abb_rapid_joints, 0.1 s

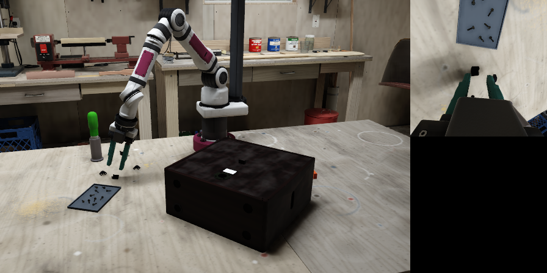R joints 56 39 107 -42 34 -12, 188 -391 56, -14 -27 -95, -38 -87 30, 32. Camera 1333 -389 553, -91 24 -34, 26 97 0
MoveAbsJ [55.9,39.4,106.8,-41.8,34.0,-12.2], vmax, fine, tool0;
g_MoveTo 31.5;

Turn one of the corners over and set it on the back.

MoveAbsJ [60.0,41.1,101.3,-26.1,39.0,-52.0], vmax, fine, tool0;
